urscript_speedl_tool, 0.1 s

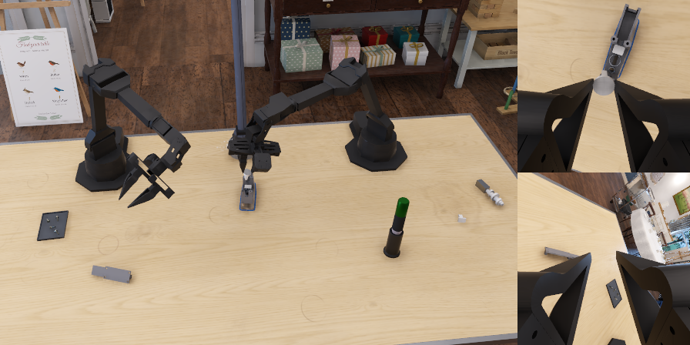R -349 932 994, -69 45 -57, -63 -76 17, 29. L -37 1004 1199, -21 97 7, 96 20 20, 24. Camera 1152, 0 64 76, 100 0 0

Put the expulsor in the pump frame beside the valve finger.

speedl(in_tool([0.000, 0.000, 0.000, 0.00, 0.00, 0.00]), a=5) # right
rq_move(142) # right
speedl(in_tool([0.048, 0.011, 0.079, -0.40, -0.29, 0.48]), a=5) # left
rq_move(181) # left
